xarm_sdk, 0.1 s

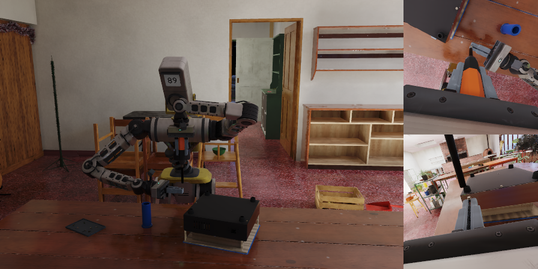R 298 32 133, 17 98 0, 98 -17 0, 3. L 294 40 310, 0 0 -100, 2 -100 0, 27. Base. Camera 1741 262 702, -97 -9 -21, -9 100 -1
right.set_servo_cartesian([298.2, 31.9, 132.8, -121.7, -89.7, 21.7])
right.set_gripper_position(20)
left.set_servo_cartesian([293.8, 40.5, 310.4, -179.7, -0.1, 1.0])
left.set_gripper_position(208)
base.move(0.0, 0.0, 0.0)

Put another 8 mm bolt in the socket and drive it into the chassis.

right.set_servo_cartesian([298.0, 31.9, 133.0, -122.7, -89.7, 22.7])
right.set_gripper_position(42)
left.set_servo_cartesian([296.1, 38.5, 308.4, -179.7, -0.1, 0.9])
left.set_gripper_position(58)
base.move(-0.2, 0.0, 0.0)
